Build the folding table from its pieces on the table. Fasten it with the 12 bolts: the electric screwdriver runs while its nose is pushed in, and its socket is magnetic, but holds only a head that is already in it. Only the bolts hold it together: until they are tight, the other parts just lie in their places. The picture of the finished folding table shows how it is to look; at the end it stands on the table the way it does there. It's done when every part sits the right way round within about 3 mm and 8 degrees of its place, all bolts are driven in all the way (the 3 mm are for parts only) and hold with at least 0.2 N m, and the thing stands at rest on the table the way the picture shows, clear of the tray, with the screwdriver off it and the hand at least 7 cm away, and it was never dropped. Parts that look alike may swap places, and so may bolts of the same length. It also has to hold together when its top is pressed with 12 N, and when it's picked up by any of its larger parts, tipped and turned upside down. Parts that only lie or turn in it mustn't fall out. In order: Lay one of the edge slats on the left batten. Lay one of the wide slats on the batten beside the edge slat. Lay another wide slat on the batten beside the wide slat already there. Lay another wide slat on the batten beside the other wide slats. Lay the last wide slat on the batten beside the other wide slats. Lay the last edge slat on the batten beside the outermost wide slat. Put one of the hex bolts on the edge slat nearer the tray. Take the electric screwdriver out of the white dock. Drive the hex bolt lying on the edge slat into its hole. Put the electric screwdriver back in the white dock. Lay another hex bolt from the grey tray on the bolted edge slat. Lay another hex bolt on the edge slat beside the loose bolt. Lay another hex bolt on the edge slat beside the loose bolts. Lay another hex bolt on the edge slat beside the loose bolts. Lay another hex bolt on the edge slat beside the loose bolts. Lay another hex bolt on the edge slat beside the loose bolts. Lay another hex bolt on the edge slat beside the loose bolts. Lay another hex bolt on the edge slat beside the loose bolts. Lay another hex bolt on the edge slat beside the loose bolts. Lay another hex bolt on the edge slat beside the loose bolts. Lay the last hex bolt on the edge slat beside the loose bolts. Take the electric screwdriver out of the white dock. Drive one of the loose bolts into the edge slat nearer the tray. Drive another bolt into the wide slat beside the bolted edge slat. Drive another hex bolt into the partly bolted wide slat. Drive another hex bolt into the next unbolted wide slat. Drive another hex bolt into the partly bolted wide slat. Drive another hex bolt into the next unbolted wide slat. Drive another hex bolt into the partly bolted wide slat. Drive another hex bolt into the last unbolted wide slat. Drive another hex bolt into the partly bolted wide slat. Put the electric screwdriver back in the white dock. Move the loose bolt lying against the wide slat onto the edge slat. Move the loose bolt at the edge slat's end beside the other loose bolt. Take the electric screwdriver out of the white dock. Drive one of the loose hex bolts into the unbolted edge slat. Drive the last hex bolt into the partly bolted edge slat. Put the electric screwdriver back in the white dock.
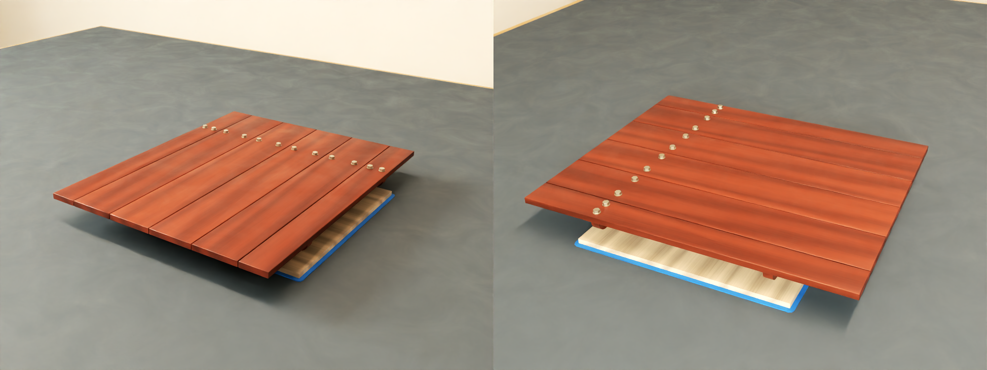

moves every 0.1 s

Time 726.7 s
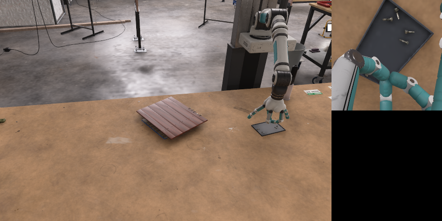C534 R633704522501600502497502400003t500492630i600468639m507508632r493507632l400467639e648597612

R463485515499509501500m496499498
R457494518499511501500
R453500521499512501500
R452500522498512502500
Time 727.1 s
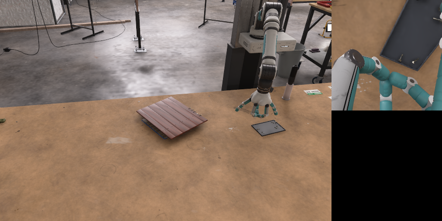C534 R615701529499600500482500402003t500492630i600468639m507508632r493507632l400467639e640590616

R452499521498511502500r504500498
R452498519499511502500
R452500519499512501500
R452500521498512501500
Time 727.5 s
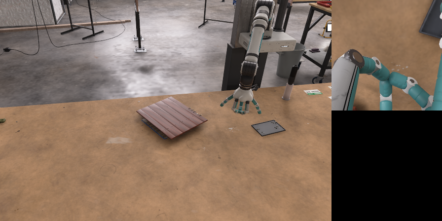C534 R594701537497600498465497406003t500492630i600468639m507508632r493507632l400467639e630588620

R453499521498512501500
R453497520498512502500
R452497519498512502500
R451498520498511501500
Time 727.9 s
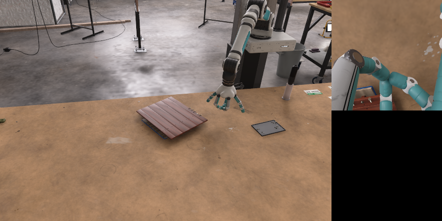C534 R574700545495600496449494414003t500492630i600468639m507508632r493507632l400467639e621588625

R452499520498511501500
R454499520498512501500
R454499521498512501500t500500501
R453499522497512502500
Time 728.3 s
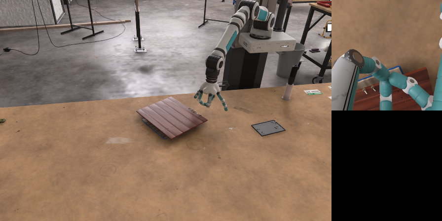C534 R553700553494600494435491424003t500492631i600468639m507508632r493507632l400467639e612591629

R453500521497512502500
R456501519496511503500t500500499
R463506516493509506500
R474511513491506510500
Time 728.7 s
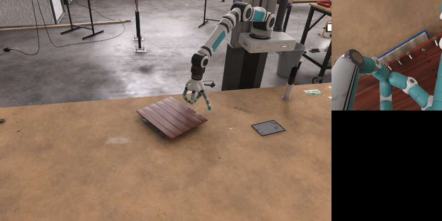C534 R534702560488599489425483436003t500492631i600468639m507508632r493507632l400467639e604594634

R487513507490503513500m498498499r502499499
R498512503490501513500m498498498
R503508501491500511500
R503505502494500507500
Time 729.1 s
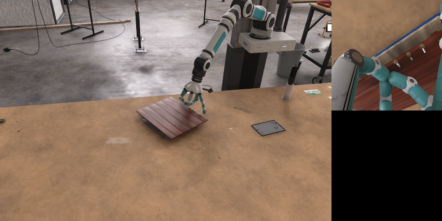C534 R530707562471593476427462442003t500492630i600468639m507507632r493507632l400468639e605588636

hold
R501500501499500501500
Rt500501500
hold
